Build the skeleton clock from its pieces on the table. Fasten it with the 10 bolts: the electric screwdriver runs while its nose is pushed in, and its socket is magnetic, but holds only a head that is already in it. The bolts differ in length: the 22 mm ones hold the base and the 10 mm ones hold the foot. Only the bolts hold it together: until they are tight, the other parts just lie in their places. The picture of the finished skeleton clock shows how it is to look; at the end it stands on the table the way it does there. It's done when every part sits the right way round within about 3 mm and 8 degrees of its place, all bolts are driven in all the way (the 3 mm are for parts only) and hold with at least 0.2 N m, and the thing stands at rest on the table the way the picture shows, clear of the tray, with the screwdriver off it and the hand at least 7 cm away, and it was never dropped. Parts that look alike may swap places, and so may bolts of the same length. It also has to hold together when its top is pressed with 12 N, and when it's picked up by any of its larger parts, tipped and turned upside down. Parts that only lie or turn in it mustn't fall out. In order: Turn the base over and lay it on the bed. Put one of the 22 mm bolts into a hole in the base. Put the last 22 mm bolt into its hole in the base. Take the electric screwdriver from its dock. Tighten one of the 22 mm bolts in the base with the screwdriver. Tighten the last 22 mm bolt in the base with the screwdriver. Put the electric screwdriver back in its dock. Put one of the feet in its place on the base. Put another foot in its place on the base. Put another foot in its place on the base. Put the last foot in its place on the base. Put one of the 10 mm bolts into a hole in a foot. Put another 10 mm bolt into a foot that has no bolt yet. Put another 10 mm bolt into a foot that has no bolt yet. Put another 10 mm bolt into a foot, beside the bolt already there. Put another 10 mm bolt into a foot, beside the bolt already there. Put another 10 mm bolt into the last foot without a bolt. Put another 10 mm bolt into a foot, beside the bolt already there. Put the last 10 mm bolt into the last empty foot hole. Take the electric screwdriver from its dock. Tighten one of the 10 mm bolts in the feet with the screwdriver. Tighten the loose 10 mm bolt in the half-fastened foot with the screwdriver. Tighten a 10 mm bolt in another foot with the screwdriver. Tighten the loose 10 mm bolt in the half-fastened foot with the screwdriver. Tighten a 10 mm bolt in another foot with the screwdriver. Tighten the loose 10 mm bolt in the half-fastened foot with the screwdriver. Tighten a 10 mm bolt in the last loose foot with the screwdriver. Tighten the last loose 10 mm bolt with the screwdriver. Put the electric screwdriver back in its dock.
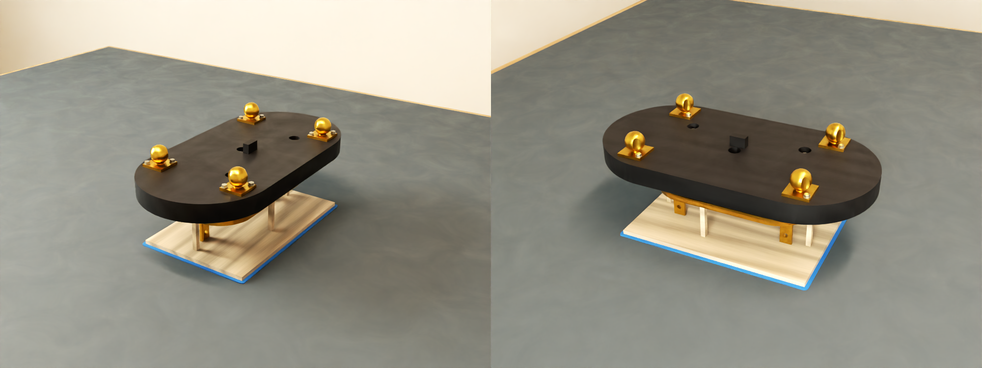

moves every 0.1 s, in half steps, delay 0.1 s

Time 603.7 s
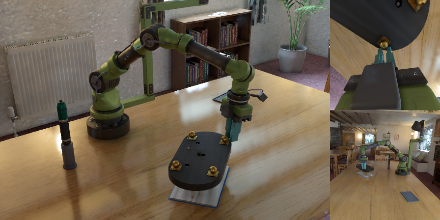C524 R551653527491600502449494586012e490577563

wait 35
R500498500
R500496500
R502490500
R502486500
R500482500500500498500
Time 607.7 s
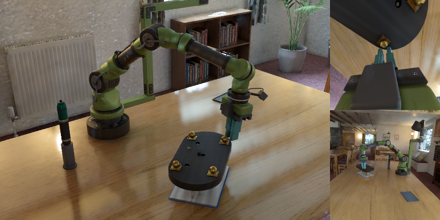C524 R551651527491600502449494586012e490577563

R496476501503502495518
R489468498506504491500
R483462495509508484500
R476460490512512475500
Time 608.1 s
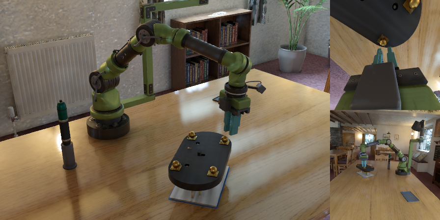C524 R549645527497600505451494587023e487574563

R469458488514514467500
R460456485518516458500
R456460484520520453500
R454470482517520452500
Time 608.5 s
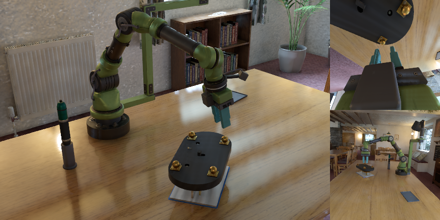C524 R542636524525595516459496591030e472564563

R454482482517520450500
R456494482515520450500
R458506482513520449500
R458516482511520449500
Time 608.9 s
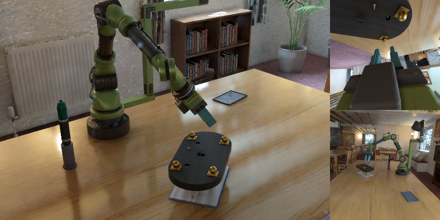C524 R532633520561577519472498596030e455557564

R456526484509520449500e441510469
R457536486507518452500
R461538487504516456500
R469536490503514463500
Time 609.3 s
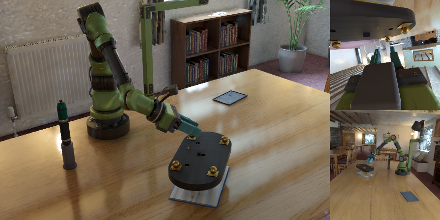C524 R522640517587548513486499599030e442559558

R478530490501510473500
R484522493501506482500
R491514498500504490500
R496506501499502496500
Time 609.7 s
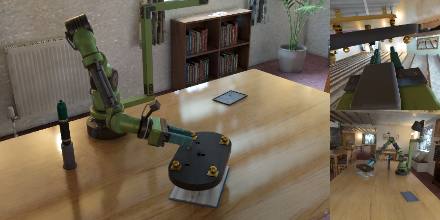C524 R518646516595531507492500600030e434566549

hold
hold
hold
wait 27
R500502500500502500500
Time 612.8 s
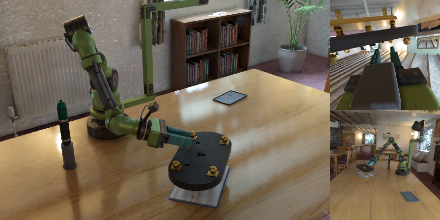C524 R517646516595530507493500600030e433567548

R502506498500506500500
R502508498500512500500
R502512498500516500500
R499514496500518500500
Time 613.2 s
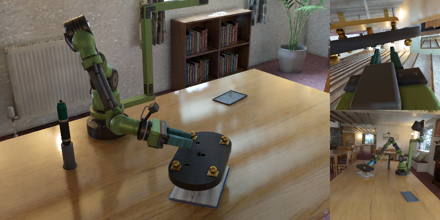C524 R518648515595530501499500600030e433567548

R500514498500512500500
R500510500
R500506502500502500500
R500504500
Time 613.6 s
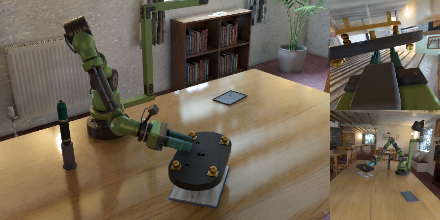C524 R518650515595530494506500600030e433567547

hold
hold
R500500500500500500470
hold
hold
